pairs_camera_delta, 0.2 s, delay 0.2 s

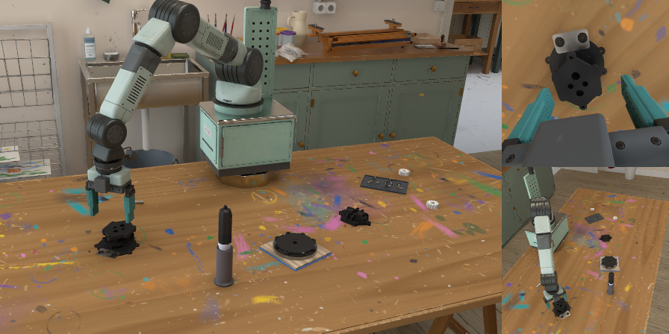R -355 118 1443, -4 92 39, -96 -15 25, 91. Camera 775, 4 -92 -39

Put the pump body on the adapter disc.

position x=+15 y=-5 z=+0 rotation rx=+0.4 ry=+0.1 rz=+1.6 grip=+3
